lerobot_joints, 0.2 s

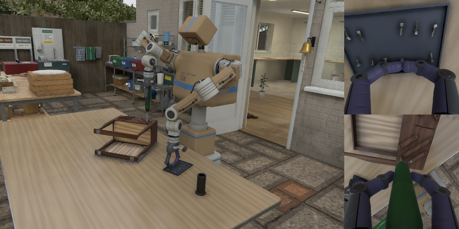R joints 121 -2 -110 92 -69 29 -41, 362 -57 296, 1 -3 -100, -70 -71 1, 22, tips 0 -18 145, 0 21 146. L joints 79 22 -124 82 -51 -6 -12, 379 241 1, 0 0 -100, 95 30 0, 0, tips 0 8 129, 0 -7 129. Torso joints 553. Base. Camera 1124 1257 654, -56 -78 -28, -82 57 4
{"right_j1.pos": 121.4, "right_j2.pos": -2.5, "right_j3.pos": -110.0, "right_j4.pos": 92.3, "right_j5.pos": -69.3, "right_j6.pos": 29.1, "right_j7.pos": -40.9, "right_grip.pos": 18, "right_thumb_x.pos": 0.0, "right_thumb_y.pos": -18.4, "right_thumb_z.pos": 144.7, "right_index_x.pos": 0.0, "right_index_y.pos": 20.6, "right_index_z.pos": 145.9, "left_j1.pos": 79.2, "left_j2.pos": 22.3, "left_j3.pos": -123.9, "left_j4.pos": 81.7, "left_j5.pos": -50.6, "left_j6.pos": -5.6, "left_j7.pos": -11.9, "left_grip.pos": 0, "left_thumb_x.pos": 0.0, "left_thumb_y.pos": 7.7, "left_thumb_z.pos": 129.1, "left_index_x.pos": 0.0, "left_index_y.pos": -6.7, "left_index_z.pos": 129.1, "t1.pos": 552.6, "forward.pos": 0.0, "left.pos": 0.0, "turn_left.pos": 0.0}

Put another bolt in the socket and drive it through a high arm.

{"right_j1.pos": 120.2, "right_j2.pos": -2.6, "right_j3.pos": -110.6, "right_j4.pos": 92.5, "right_j5.pos": -68.8, "right_j6.pos": 28.1, "right_j7.pos": -40.4, "right_grip.pos": 6, "right_thumb_x.pos": 0.0, "right_thumb_y.pos": 8.1, "right_thumb_z.pos": 132.0, "right_index_x.pos": 0.0, "right_index_y.pos": -20.5, "right_index_z.pos": 122.9, "left_j1.pos": 79.5, "left_j2.pos": 22.5, "left_j3.pos": -123.8, "left_j4.pos": 82.2, "left_j5.pos": -50.9, "left_j6.pos": -5.6, "left_j7.pos": -11.7, "left_grip.pos": 0, "left_thumb_x.pos": 0.0, "left_thumb_y.pos": 4.7, "left_thumb_z.pos": 128.0, "left_index_x.pos": 0.0, "left_index_y.pos": -3.5, "left_index_z.pos": 127.5, "t1.pos": 552.1, "forward.pos": 0.0, "left.pos": -0.2, "turn_left.pos": 0.0}
